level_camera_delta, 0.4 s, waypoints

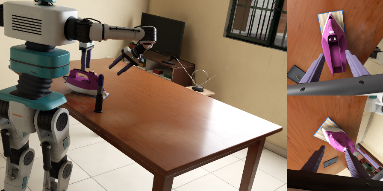R -114 545 2030, -66 73 18, -73 -57 -38, 63. L -300 561 2071, 0 100 0, -23 0 -97, 64. Base. Camera 726, 4 32 95, 99 -12 0

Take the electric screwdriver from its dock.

L371463544500502500500 B500500500
